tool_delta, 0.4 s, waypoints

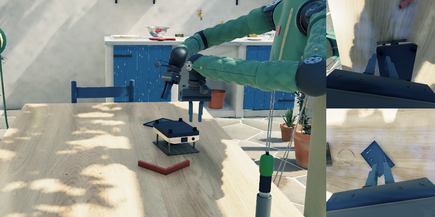R 13 469 2180, -32 91 -25, -41 10 91, 17. L 132 458 1735, -1 100 0, -100 -1 -3, 24. Camera 593, 0 24 97, 100 -2 0

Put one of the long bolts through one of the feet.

R464517540505529479495 L500500500
